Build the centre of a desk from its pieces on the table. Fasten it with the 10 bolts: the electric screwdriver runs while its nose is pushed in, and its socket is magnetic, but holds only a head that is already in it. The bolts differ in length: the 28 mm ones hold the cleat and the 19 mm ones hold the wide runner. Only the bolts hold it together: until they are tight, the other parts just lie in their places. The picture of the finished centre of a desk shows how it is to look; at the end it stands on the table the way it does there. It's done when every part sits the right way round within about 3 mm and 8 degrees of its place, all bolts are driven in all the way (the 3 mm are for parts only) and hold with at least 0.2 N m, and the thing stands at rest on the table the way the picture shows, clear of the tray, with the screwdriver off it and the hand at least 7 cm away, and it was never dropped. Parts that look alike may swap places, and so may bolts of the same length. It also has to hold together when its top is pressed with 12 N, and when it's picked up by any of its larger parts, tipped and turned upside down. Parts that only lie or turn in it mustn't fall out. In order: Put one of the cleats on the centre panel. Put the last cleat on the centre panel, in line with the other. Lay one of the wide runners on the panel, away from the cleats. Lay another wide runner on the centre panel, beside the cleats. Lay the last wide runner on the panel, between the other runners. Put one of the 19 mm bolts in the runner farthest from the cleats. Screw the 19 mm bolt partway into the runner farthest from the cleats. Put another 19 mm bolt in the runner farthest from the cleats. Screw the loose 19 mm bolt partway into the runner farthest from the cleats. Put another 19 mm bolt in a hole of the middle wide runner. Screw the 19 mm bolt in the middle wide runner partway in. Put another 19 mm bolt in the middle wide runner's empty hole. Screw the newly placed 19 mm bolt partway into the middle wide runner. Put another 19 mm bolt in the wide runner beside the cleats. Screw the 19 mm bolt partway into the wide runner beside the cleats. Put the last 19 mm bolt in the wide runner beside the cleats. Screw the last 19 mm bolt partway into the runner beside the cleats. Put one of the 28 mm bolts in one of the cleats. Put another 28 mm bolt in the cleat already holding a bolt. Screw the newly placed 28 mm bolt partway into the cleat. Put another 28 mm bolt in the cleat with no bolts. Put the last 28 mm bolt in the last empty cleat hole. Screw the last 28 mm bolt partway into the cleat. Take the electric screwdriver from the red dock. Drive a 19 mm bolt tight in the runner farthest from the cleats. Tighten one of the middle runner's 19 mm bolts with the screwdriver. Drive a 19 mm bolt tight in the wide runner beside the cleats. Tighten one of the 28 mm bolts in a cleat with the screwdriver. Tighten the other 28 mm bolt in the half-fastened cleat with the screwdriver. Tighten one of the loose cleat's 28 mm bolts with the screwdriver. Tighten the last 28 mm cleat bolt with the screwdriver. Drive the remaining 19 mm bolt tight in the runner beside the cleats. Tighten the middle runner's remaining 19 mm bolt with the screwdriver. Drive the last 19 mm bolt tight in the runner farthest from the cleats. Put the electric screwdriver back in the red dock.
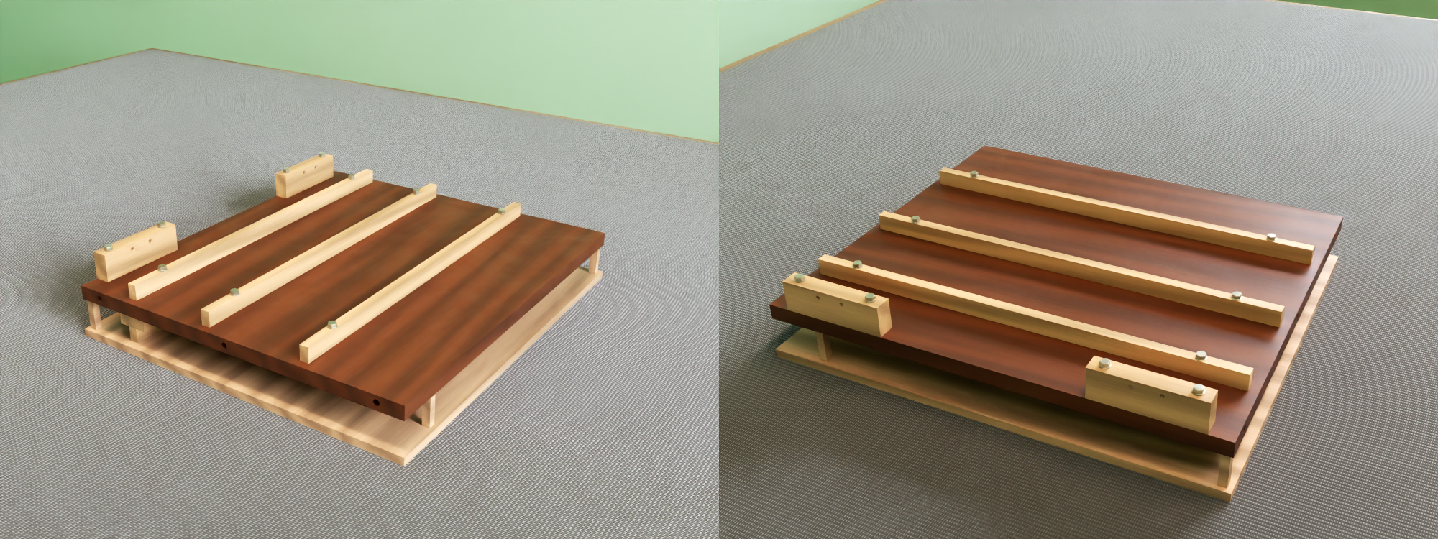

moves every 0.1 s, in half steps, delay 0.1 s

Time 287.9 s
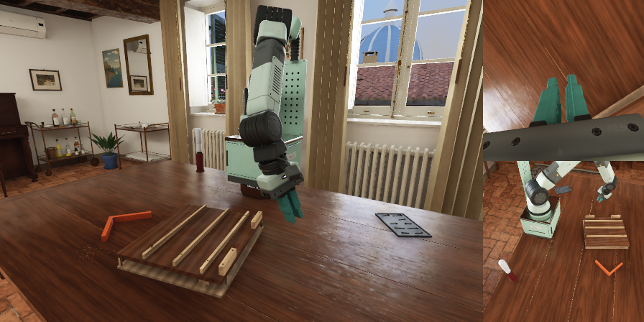C514 R531573398538593501420533450013e518455447

R601504528486474486500
R598508533486472486500
R597510536486472486500
R597512540486474486500
R595512543486474486500
